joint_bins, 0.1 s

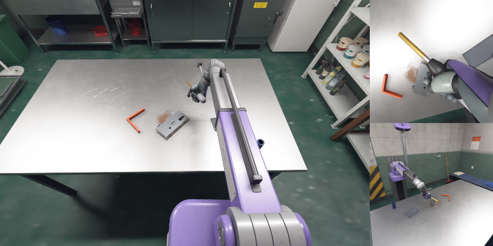R joints -3 84 204 27 -93 68, 697 171 177, -36 84 -40, 19 -35 -92, 0, tips 36 65 102, 19 31 74, 5 29 74, -8 26 69, -20 27 69. Torso joints 685. Base. Head 1 55. Camera 29 173 894, 57 1 -82, 2 -100 0

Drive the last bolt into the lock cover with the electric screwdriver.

129 129 129 121 129 115 0 128 128 128 128 128 128 128 128 128 128 128 128 128 128 128 128 128 128 128 128 128
